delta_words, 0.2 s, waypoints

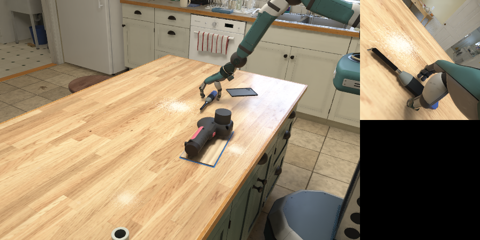R 181 628 1427, 1 100 2, -92 0 39, 62, tips 15 9 125, 23 86 126, 6 86 125. Base. Camera 653, 2 47 88, 100 -4 0

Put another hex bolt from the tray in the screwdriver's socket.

R down 4 near 1 tipaway 0 close 18t500501500i501497500m501497500 B500500500
